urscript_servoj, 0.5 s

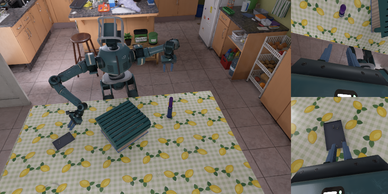R joints 82 68 -106 106 -139 89 112, 450 -479 82, 21 -65 -73, -91 -41 10, 20. L joints 136 63 -103 97 -66 115 26, 388 352 404, 0 0 -100, -18 -98 0, 46. Torso joints 353. Base. Camera 1496 -163 1283, -69 20 -70, 30 95 -2
servoj([1.4348, 1.1894, -1.8434, 1.8570, -2.4220, 1.5583, 1.9502]) # right
rq_move(209) # right
servoj([2.3711, 1.1062, -1.7990, 1.6912, -1.1445, 2.0088, 0.4578]) # left
rq_move(149) # left
set_torso([0.353])
set_base([0.000, 0.000, 0.0000])

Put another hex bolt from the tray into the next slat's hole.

servoj([1.3657, 1.1595, -1.9167, 1.7175, -2.4892, 1.4603, 2.1896]) # right
servoj([2.3747, 1.1024, -1.7970, 1.6863, -1.1420, 2.0142, 0.4579]) # left
set_torso([0.350])
set_base([0.000, 0.000, -0.0003])
